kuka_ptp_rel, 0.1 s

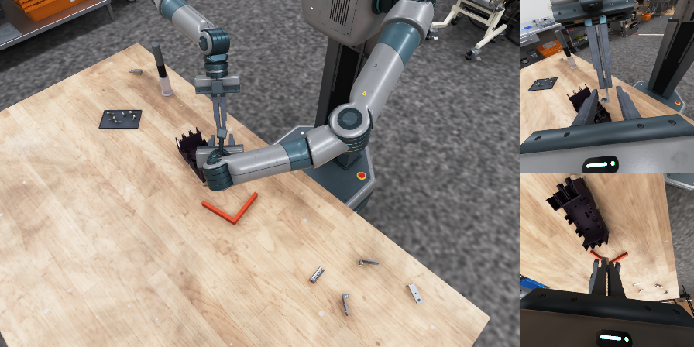R joints 79 30 -89 115 -118 66 -141, 599 1 202, 32 38 -87, -77 64 0, 4. L joints 73 20 -88 55 139 -88 77, 612 16 182, -56 -67 -49, -77 64 0, 44. Torso joints 753. Base. Camera 1073 665 1083, -41 -42 -81, -72 69 0

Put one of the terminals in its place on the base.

R: GRIP(0.0)
L: GRIP(50.1)
